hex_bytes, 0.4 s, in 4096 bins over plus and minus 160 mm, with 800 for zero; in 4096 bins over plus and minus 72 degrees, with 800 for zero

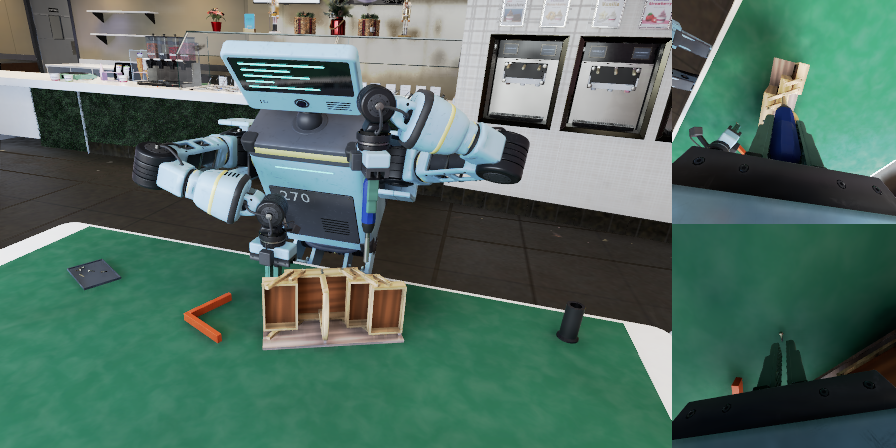R -143 588 1008, 0 100 0, 93 0 -36, 8. L 82 312 883, 0 100 0, 13 0 -99, 28. Base. Camera 1386, 1 38 93, 100 -3 0

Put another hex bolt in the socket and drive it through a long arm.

7F57DC9108017FF884EAB800800800800800800FF4800800800
